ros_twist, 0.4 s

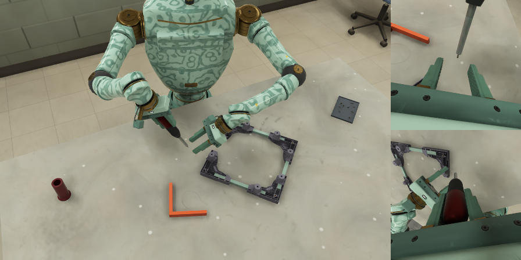R 573 -104 250, -9 41 -91, -20 -90 -39, 32. L 558 -12 108, 14 -78 -61, -98 -17 0, 46. Base. Camera 1340 -66 1086, -66 5 -75, 7 100 0

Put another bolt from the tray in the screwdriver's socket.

right_twist: {linear: {x: -0.039, y: -0.083, z: 0.056}, angular: {x: -0.36, y: 0.13, z: -0.52}}
right_gripper: {position: 0.000}
left_twist: {linear: {x: 0.000, y: 0.056, z: 0.031}, angular: {x: 0.23, y: -0.63, z: -0.54}}
left_gripper: {position: 0.046}
cmd_vel: {linear: {x: 0.000, y: 0.000}, angular: {z: 0.000}}
